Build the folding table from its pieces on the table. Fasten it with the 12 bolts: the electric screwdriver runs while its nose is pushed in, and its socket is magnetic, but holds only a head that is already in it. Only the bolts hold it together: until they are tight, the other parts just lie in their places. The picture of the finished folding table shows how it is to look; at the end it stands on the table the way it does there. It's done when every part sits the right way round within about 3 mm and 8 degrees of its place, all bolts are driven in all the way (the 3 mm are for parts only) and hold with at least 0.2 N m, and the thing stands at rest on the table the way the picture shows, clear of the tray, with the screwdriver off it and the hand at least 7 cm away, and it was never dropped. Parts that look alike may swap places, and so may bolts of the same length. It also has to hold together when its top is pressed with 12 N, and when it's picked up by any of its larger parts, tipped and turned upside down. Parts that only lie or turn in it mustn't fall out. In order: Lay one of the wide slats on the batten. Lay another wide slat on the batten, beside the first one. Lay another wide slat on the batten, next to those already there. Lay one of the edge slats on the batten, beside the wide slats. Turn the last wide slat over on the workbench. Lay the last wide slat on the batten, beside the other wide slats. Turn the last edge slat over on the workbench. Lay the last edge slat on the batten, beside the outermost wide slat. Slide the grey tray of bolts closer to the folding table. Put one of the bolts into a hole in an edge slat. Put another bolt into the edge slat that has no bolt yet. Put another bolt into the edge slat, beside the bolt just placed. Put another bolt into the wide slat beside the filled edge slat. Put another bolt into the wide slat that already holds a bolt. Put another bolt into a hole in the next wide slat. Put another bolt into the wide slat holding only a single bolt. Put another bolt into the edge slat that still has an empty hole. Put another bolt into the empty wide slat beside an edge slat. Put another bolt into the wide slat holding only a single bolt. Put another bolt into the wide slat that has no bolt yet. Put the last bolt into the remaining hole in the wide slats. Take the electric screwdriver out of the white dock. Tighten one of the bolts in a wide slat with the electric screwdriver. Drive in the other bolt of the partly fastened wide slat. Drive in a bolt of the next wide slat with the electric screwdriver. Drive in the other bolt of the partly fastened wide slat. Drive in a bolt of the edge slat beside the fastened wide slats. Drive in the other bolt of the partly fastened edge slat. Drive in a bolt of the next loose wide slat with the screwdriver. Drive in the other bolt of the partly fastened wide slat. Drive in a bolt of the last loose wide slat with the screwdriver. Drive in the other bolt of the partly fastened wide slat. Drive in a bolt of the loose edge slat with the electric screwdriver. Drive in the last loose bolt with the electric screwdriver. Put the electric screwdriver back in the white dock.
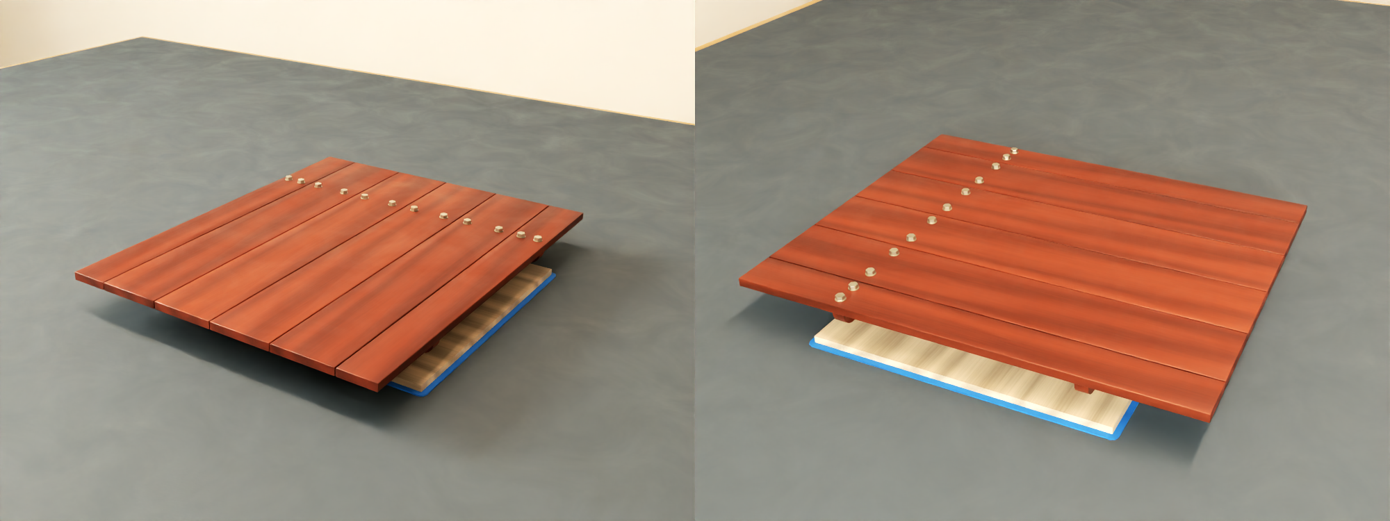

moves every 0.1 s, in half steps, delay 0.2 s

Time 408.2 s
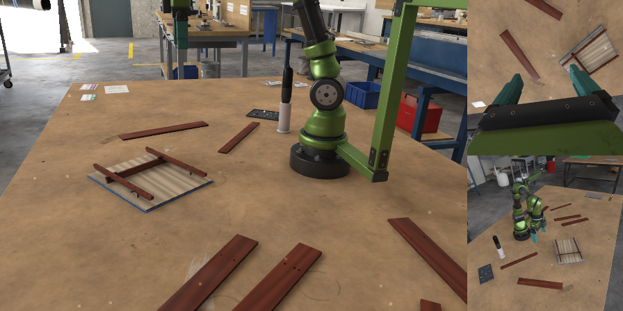C523 R459543537500600500523500403094e531491510

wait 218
R497490503
R492474509500496500494
R485498520500494500500
R479546528500490500489
R473582533500488500500
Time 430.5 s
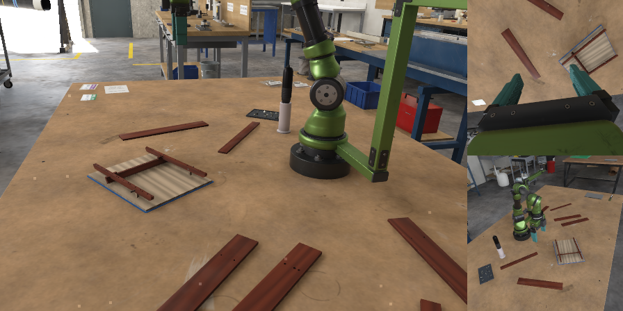C523 R457540538500600500525500403094e530492510

R472594536500488500493
R472594538500488500500
R472592541500486500496
R473590543501486502500
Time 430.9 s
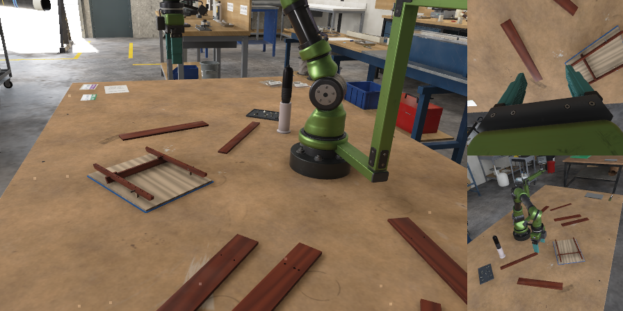C523 R452557545500600500533499406078e524495514

R476590540501488502495
R477590542500488500500
R474590544500488500496
R473588546501488502500
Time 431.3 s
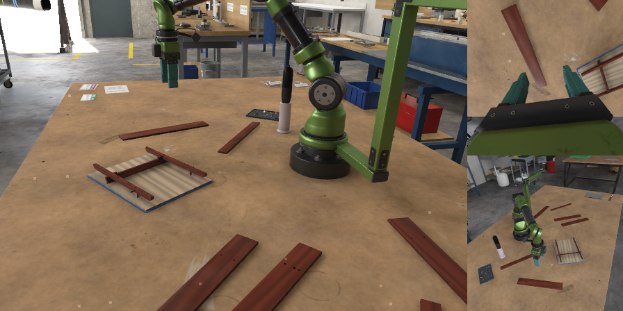C523 R446577554501600500542500409069e515502520

R476584546501488502500
R479580541500490500500
R484578528500494500500
R490566516501496502500
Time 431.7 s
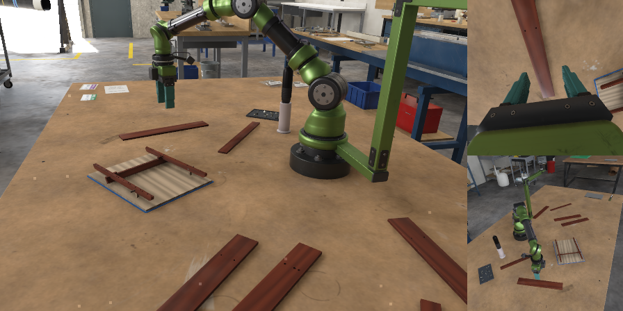C523 R441596564501600500550499414065e507513528

R495548507501498502503
R498528501
R500512500
R500502500500500500497
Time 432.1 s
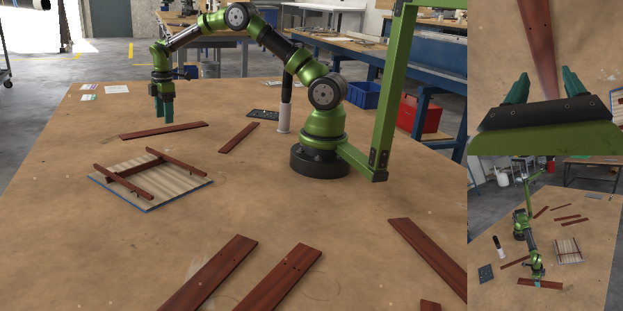C523 R439609567501600500553499415065e502521532

hold
hold
R500498500
hold
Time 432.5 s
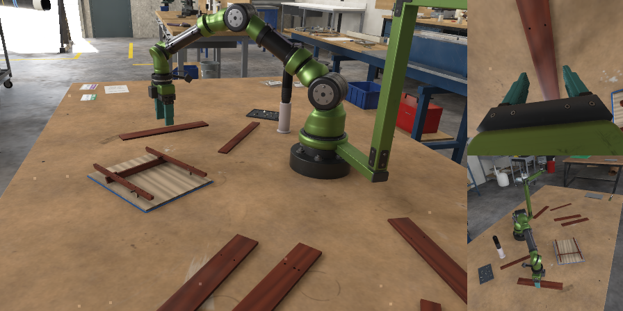C523 R439610567501600500552500415068e501522533

hold
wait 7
R502504499500500500493
R503516497
R502526496
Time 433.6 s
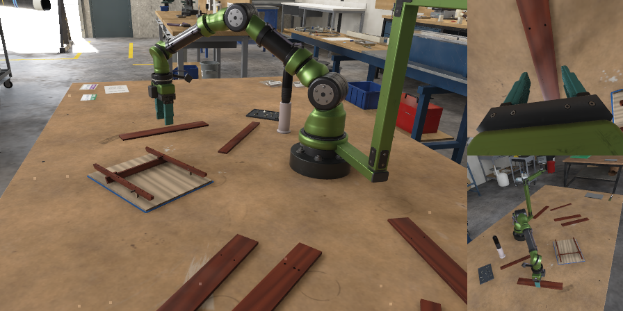C523 R439610567501600500553500415063e501522533

R500530497
R502526499
R502520499
R500514500
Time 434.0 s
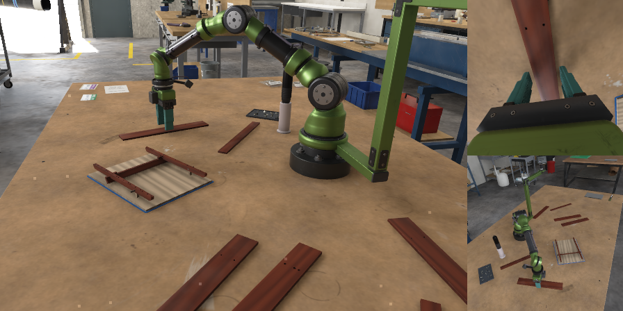C523 R439615567501600500553500415056e501523533

R500510500
R500508500
hold
hold
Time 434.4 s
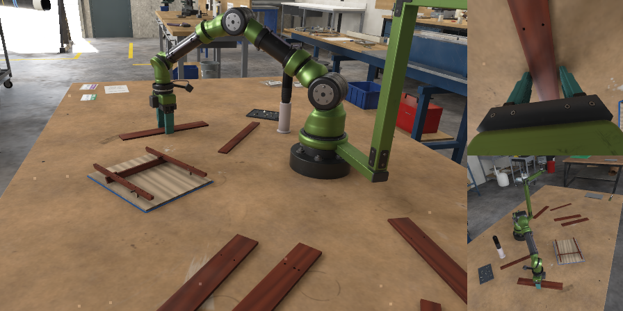C523 R440618567501600500553500415056e500524533

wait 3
R500502500498500501503
R500498500498500501503
R500496500500500500503
R498496501502500499503
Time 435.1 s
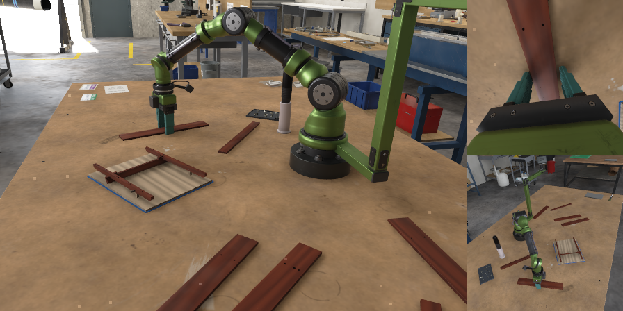C523 R440618567500600500552500415056e500524534

R498498501500500500503
R500498500500500500495
R502500499500500500479
R500500500
